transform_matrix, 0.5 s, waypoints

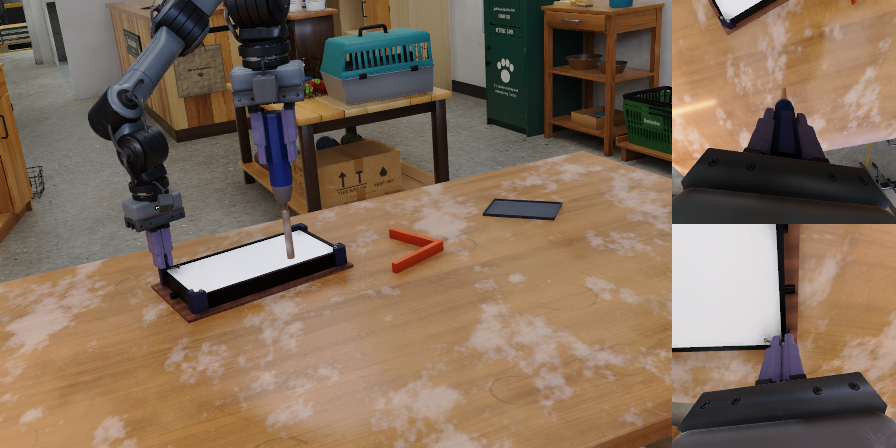R 486 -12 60, 0 0 -100, 99 15 0, 5. L 400 340 306, 0 1 -100, -83 56 0, 30. Base. Camera 867 1295 583, -47 -81 -35, -84 53 -10
right matrix: -0.149 0.989 0.003 0.486 0.989 0.149 0.002 -0.012 0.001 0.004 -1.000 0.060; gripper: 0.005
left matrix: -0.560 -0.829 0.002 0.400 -0.829 0.560 0.009 0.340 -0.009 0.003 -1.000 0.306; gripper: 0.030
base: 0.000 0.000 0.000

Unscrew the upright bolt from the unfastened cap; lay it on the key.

right matrix: -0.654 0.756 0.006 0.486 0.756 0.654 0.001 -0.012 -0.003 0.005 -1.000 0.060; gripper: 0.006
left matrix: -0.560 -0.829 0.003 0.400 -0.829 0.560 0.009 0.340 -0.009 0.003 -1.000 0.307; gripper: 0.000
